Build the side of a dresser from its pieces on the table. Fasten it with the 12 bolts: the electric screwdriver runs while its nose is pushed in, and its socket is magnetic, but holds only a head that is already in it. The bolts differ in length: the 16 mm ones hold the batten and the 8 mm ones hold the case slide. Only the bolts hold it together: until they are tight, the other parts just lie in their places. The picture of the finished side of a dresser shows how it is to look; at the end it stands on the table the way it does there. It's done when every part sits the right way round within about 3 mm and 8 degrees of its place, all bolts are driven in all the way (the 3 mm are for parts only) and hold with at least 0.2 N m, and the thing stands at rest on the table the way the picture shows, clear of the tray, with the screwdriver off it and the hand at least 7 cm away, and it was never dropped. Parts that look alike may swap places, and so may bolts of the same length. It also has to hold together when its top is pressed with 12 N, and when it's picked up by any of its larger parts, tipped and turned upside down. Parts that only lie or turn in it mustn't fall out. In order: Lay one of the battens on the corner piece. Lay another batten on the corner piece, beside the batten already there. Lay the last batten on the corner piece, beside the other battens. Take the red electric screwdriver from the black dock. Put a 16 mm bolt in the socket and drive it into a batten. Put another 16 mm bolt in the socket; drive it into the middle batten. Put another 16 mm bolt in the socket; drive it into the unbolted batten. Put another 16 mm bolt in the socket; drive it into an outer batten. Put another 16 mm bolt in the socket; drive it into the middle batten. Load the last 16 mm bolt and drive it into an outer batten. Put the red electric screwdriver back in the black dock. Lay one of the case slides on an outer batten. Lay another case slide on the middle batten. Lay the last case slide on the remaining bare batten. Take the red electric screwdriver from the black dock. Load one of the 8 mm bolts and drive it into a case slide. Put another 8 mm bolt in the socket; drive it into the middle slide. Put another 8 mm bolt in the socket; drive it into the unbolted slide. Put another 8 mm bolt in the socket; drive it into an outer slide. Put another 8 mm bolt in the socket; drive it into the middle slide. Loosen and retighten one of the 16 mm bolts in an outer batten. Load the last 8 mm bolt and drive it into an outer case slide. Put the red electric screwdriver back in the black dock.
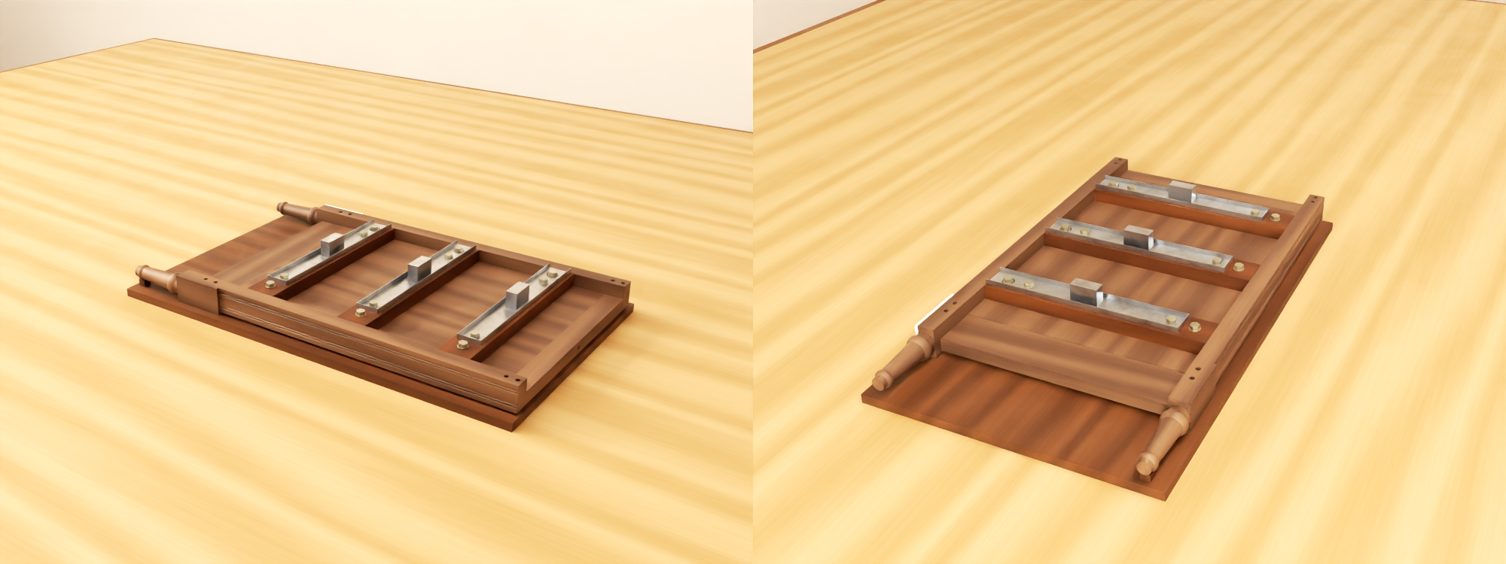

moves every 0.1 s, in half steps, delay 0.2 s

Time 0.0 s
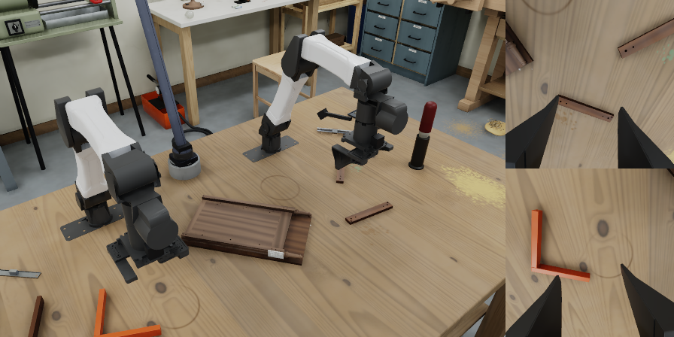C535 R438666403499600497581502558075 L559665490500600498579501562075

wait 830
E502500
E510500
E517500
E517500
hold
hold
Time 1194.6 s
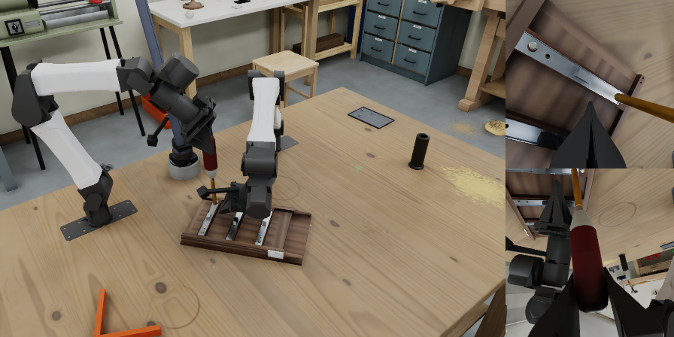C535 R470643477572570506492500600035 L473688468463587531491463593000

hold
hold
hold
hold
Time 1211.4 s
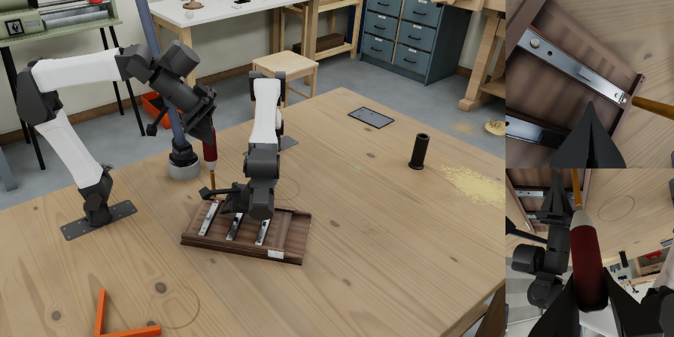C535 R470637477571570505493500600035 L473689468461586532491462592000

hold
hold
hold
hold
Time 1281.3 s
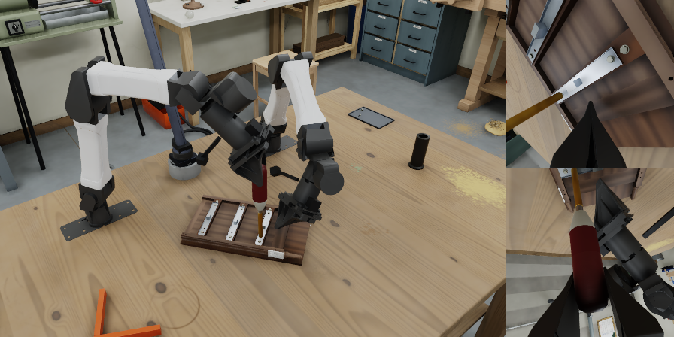C535 R501643443570570485522499597035 L509688452456581461578556529000

hold
hold
hold
hold
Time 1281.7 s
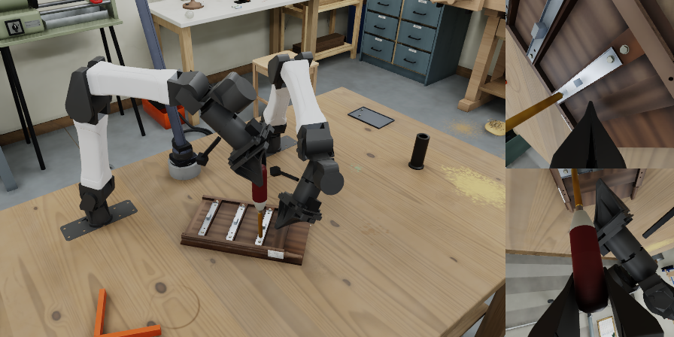C535 R501643443570570485522499597035 L509688452456581461578556529000

hold
hold
hold
hold
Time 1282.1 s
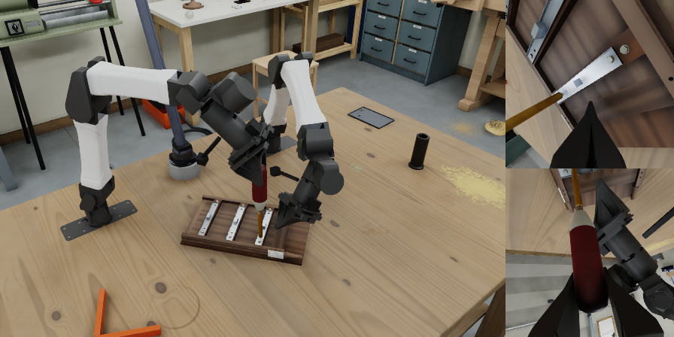C535 R501643443570570485522499597035 L509688452456581461578556529000

hold
hold
hold
hold
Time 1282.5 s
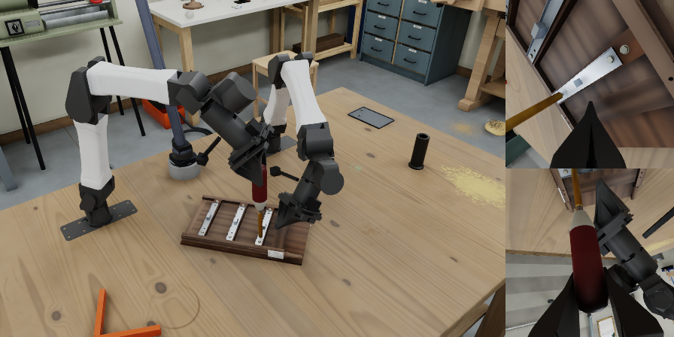C535 R501643443570570485522499597035 L509688452456581461578556529000

hold
hold
hold
hold
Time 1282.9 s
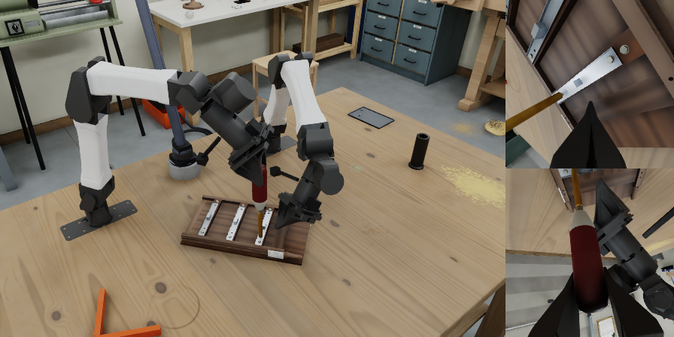C535 R501643443570570485522499597035 L509688452456581461578556529000

R506498497 L500502500
R503500497 L499506499
R500506497500500500500 L497510500500500500500
R497510497500500503500 L500510500501498499500
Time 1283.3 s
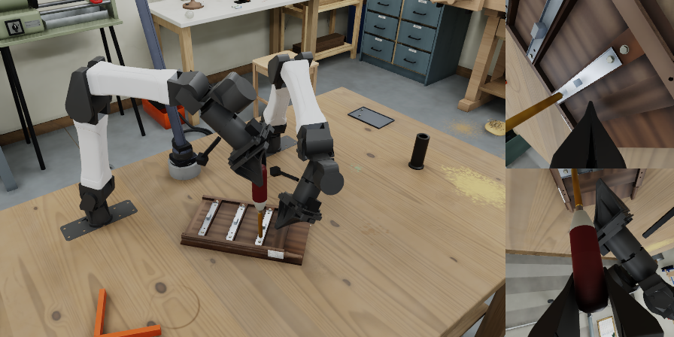C535 R501643443570570485522499597035 L509688452456581461578556529000

R494514497500500506500 L503510500
R492520500500500508500 L504510501503498497500
R486524503502500510500 L504512501
R482528502502500513500
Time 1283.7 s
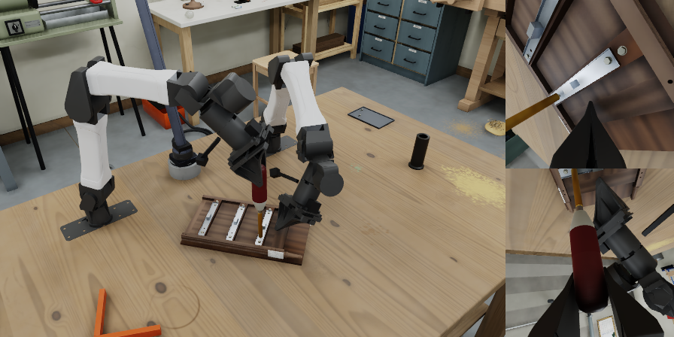C535 R501644443570570485522499597035 L509689452457581461578555530000

R479530502502500516500
R476532502
R473532502503500517500
R475532503
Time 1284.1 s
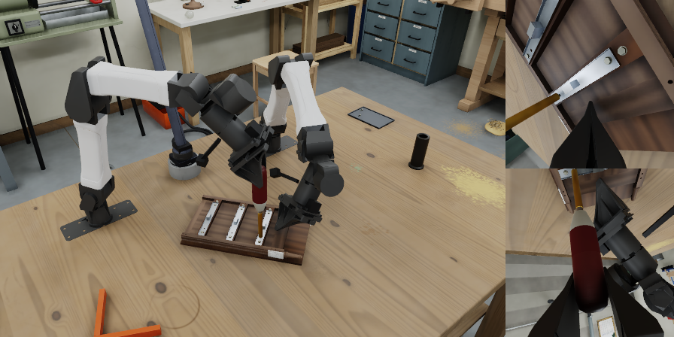C535 R501644443570570485522499597035 L509689452457581461577556530000

R475532503
hold
R473532505
hold
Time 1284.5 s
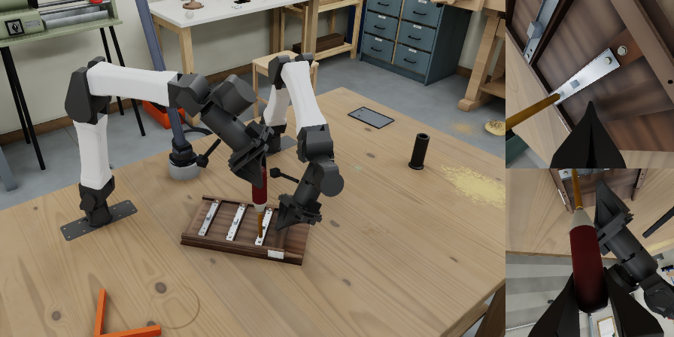C535 R501645443570570485522499597035 L509689452457581461577556530000

hold
R473532505
hold
hold
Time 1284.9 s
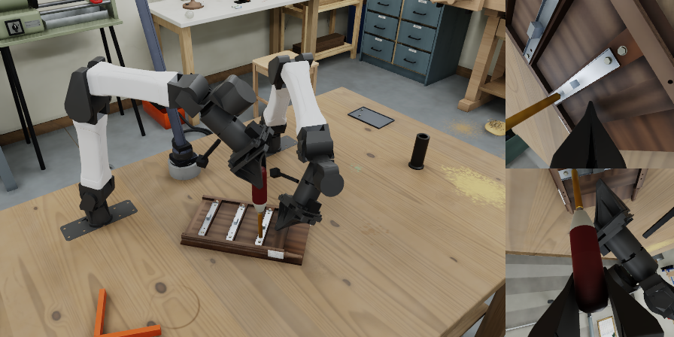C535 R501645443570570485522499597035 L509689452457581461577556530000

R473532505
hold
R472534503
hold
